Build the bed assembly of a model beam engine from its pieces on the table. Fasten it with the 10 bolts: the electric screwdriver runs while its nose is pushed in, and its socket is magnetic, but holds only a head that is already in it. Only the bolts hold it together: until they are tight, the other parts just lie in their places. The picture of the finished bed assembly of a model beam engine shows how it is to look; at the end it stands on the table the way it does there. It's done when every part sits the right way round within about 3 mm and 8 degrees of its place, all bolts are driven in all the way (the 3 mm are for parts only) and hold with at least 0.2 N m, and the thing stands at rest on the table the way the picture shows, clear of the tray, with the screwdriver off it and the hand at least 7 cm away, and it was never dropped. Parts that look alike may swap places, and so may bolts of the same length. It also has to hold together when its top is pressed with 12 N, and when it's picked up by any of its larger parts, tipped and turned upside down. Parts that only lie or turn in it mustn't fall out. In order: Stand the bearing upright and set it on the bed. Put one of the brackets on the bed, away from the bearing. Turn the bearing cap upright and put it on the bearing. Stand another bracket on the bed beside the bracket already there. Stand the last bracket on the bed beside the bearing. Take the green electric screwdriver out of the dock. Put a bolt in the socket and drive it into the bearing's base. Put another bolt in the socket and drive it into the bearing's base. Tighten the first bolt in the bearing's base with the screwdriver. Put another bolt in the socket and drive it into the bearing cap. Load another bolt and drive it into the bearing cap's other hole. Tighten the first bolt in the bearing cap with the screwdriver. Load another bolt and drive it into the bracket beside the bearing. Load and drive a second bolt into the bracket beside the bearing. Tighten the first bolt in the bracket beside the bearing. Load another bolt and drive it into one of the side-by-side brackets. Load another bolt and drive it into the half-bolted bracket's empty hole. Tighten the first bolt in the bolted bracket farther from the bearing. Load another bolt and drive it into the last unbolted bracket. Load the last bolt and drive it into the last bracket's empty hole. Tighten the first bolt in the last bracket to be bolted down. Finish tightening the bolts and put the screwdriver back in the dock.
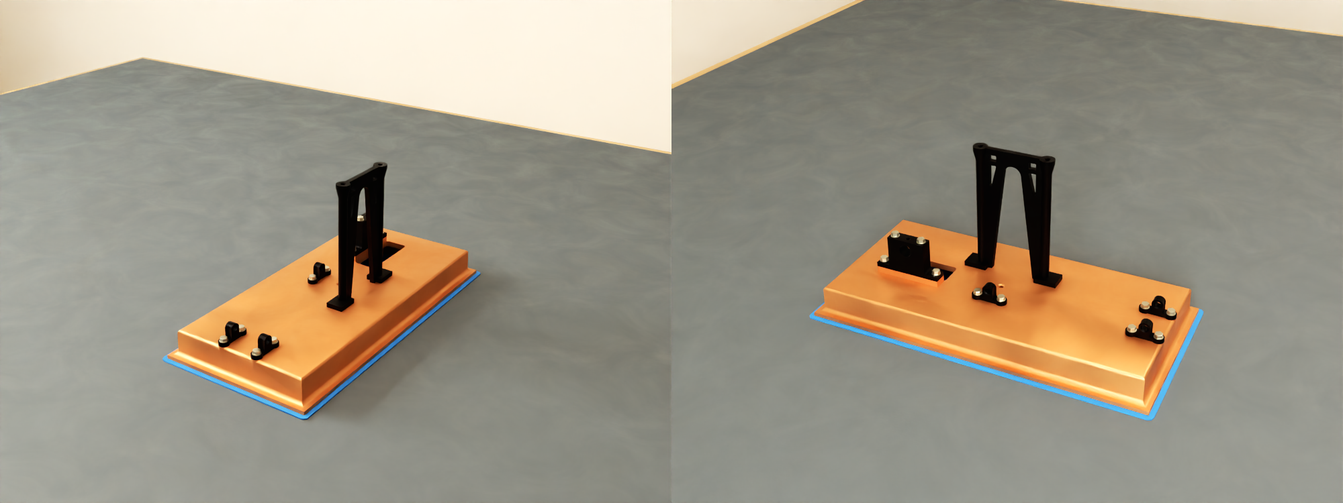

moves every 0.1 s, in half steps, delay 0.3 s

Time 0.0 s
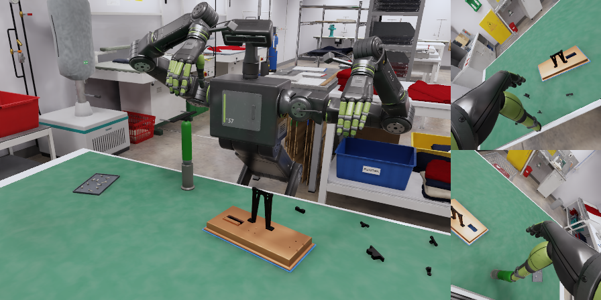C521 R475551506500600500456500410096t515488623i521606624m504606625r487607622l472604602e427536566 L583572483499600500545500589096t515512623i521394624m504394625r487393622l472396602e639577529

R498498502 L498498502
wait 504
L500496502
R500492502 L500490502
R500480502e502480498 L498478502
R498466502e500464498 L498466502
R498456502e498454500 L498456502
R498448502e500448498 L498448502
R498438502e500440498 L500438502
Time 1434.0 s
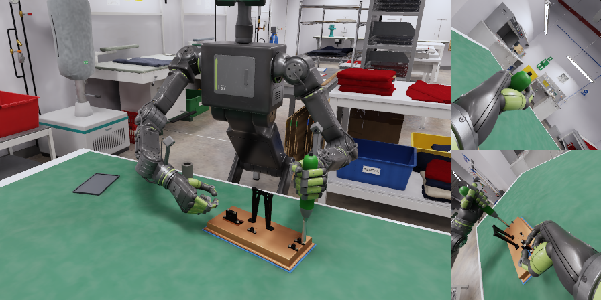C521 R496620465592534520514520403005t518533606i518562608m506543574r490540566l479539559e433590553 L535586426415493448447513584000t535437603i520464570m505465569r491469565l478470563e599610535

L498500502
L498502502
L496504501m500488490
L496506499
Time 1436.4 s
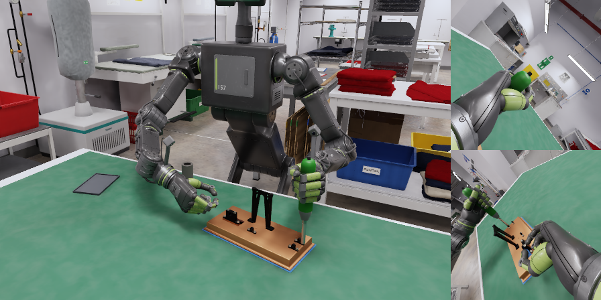C521 R496620465592534520514520403005t518533606i518562608m506543574r490540566l479539559e434590553 L534588426415495447447513584000t535437603i520464570m506465569r491469565l478470563e599610535

hold
hold
Lr498488489
Lm499488490
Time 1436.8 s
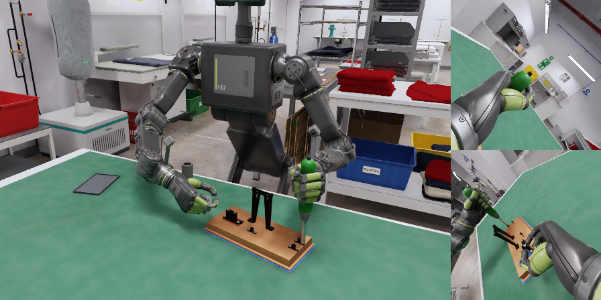C521 R496620465592534520514520403005t518533606i518562608m506543574r490540566l479539559e434590553 L534588426415495447447513584000t535437603i520464570m506465569r491469565l478470563e598610535

hold
hold
hold
hold
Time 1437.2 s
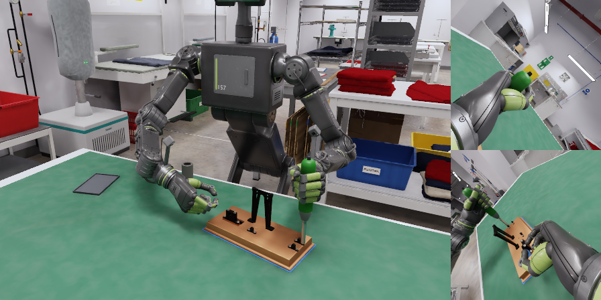C521 R496620465592534520514520403005t518533606i518562608m506543574r490540566l479539559e434590553 L534588426415495447447513584000t535437603i520464570m505465569r491469565l478470563e599610535

hold
hold
L500500502
L500498502
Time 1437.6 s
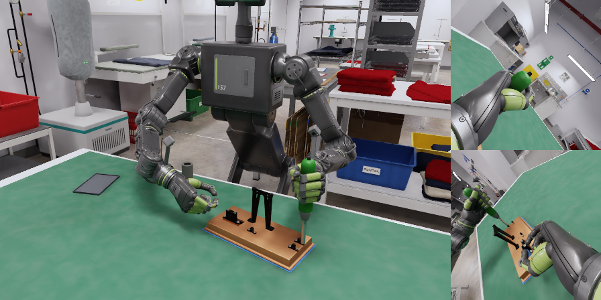C521 R496620465592534520514520403005t518533606i518562608m506543574r490540566l479539559e434590553 L534588426415495447447513584000t535437603i520464570m505465569r491469565l478470563e599610535

L500498502
L500498502
hold
hold
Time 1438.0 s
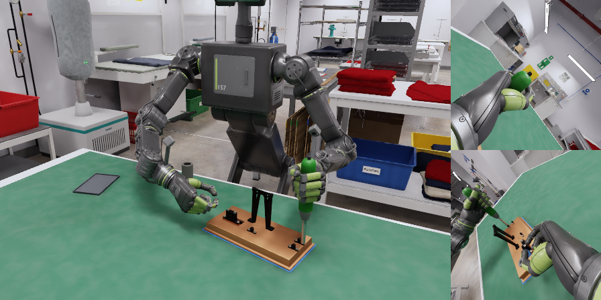C521 R496620465592534520514520403005t518533606i518562608m506543574r490540566l479539559e434590553 L534587426415495447447513584000t535437603i520464570m505465569r491469565l478470563e599610535

L498502502
L498504502l501490485
L500504502
L500506502m500489490
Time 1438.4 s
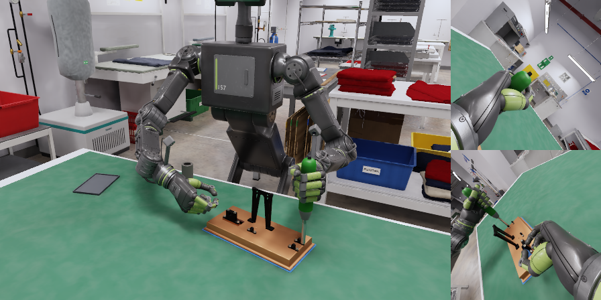C521 R496620465592534520514520403005t518533606i518562608m506543574r490540566l479539559e434590553 L534587426415495447447513584000t535437603i520464570m505465569r491469565l478470563e599610535

Lr499488489
hold
hold
hold
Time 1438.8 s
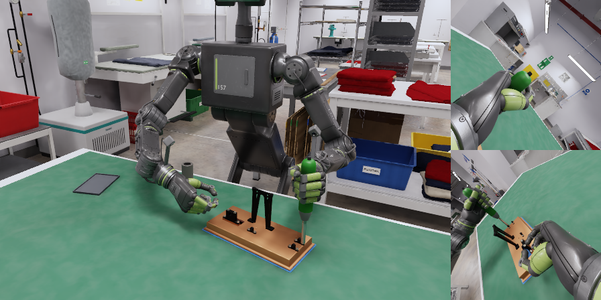C521 R496620465592534520514520403005t518533606i518562608m506543574r490540566l479539559e434590553 L534588426415495447447513584000t535437603i520464570m505465569r491469565l479470563e598610536

hold
Ll500491484
Li500493485m500489489
hold
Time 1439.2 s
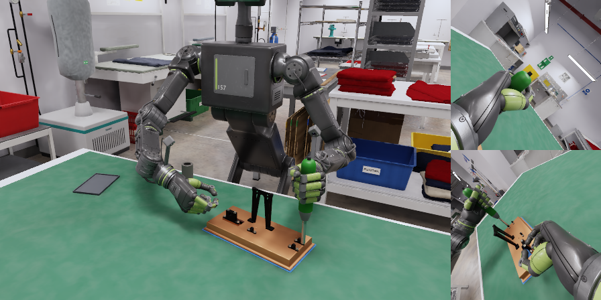C521 R496620465592534520514520403005t518533606i518562608m506543574r490540566l479539559e434590553 L534588426415495447447513584000t535437603i520464570m506465569r491469565l479470563e598610535

L500502502
L502498502l500490485
L501494504
L503492505
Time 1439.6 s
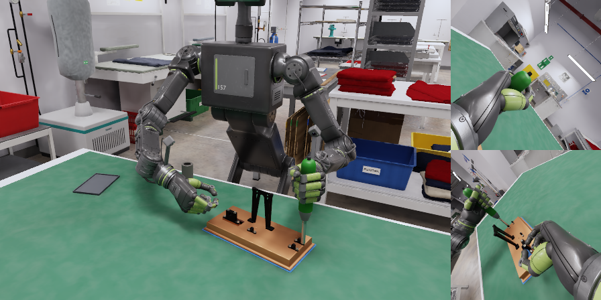C521 R496620465592534520514520403005t518533606i518562608m506543574r490540566l479539559e434590553 L534588426415495447447513584000t535437603i520464569m506466569r491469565l479470563e598610535

L503492505
L503490505m499488490
L501486504i501492486
L499482504
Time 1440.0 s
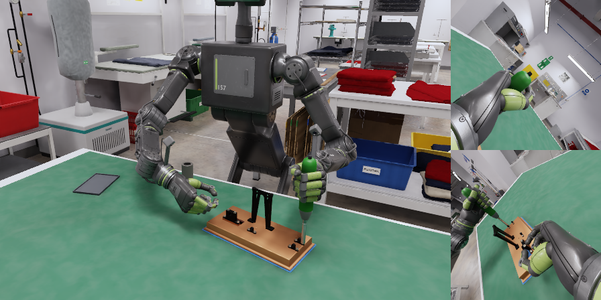C521 R496620465592534520514520403005t518533606i518562608m506543574r490540566l479539559e434590553 L534587426415494447447512584000t535437603i520464569m506466569r491469565l479470563e599610536

L499480504
L499482504m500488490
L499480504
L497480504
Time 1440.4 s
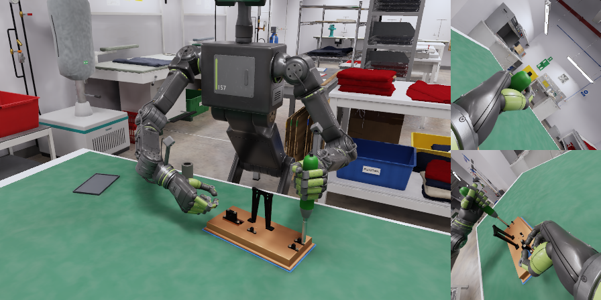C521 R496620465592534520514520403005t518533606i518562608m506543574r490540566l479539559e433590553 L535585426415493447447513584000t535437603i520464569m505465569r491469565l479470563e600609535

L497482504
L497486504
hold
hold
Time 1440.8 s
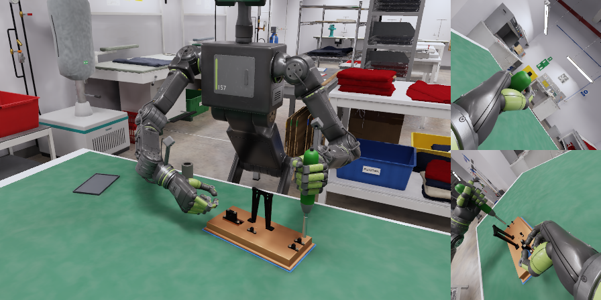C521 R496620465592534520514520403005t518533606i518562608m506543574r490540566l479539559e433590553 L535582427415493448447513584000t535437603i520464569m506465569r491469565l479470563e602608534

L500496502
hold
Ll500490486
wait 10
Lr498488489
hold
hold
hold
hold
hold
Ll500491485
hold
hold
Lr499487489
hold
hold
hold
hold
hold
hold
hold
Ll501490485
hold
Li501492487
hold
hold
hold
hold
hold
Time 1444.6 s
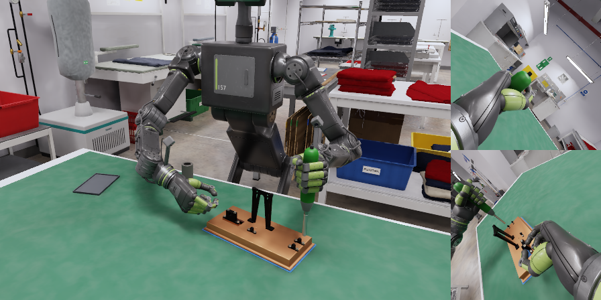C521 R496620465592534520514520403005t518533606i518562608m506543574r490540566l479539559e433590553 L535581426415493448447513584000t535437603i520464570m505465569r491469565l478470563e602607533

Ll500491485
hold
Li501492486
hold
hold
hold
hold
hold
hold
hold
Lr498488489
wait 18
Lr499487489
hold
hold
hold
hold
hold
hold
Li500493486
hold
hold
hold
hold
Ll500491484
hold
Li501493486
hold
hold
Ll501490485
hold
hold
hold
hold
hold
hold
hold
hold
hold
hold
hold
Ll500490485
Lr498488489
hold
hold
hold
hold
hold
hold
hold
hold
hold
hold
hold
hold
hold
hold
Li501493485m499489489
hold
hold
hold
Lm500488490r499487489
hold
Ll499491485
hold
Li501492486
Ll500490486
hold
hold
hold
Ll501490485
hold
hold
hold
Li500492486
hold
hold
hold
R497496506 L497494504
R485494516499502506500 L491480502e515482484
R467492526500504512500 L483464503500502498500i501492486
R448488541500506520500e422480537 L452464507500506498500
R433486555499508526500 L418474514500510498500
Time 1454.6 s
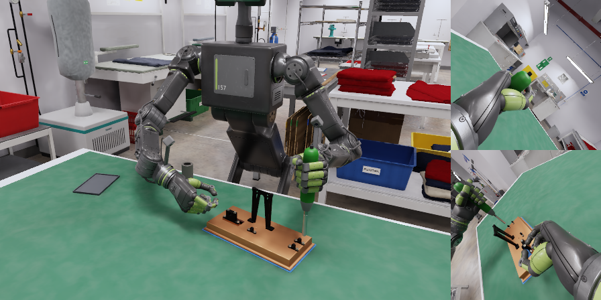C521 R494620466591536519513520403005t518533606i518562608m506543574r490540566l479539559e431590555 L534580426415493448447512584000t535437603i519464569m505465569r491469565l479470563e603606532

R424484561501510529500 L401480517500512498500
R423482563501510529500 L399484520500512498500
R425482564501508529500 L405488531500512498500l500491485e459504470
R425484564501508529500 L410486547500512498500
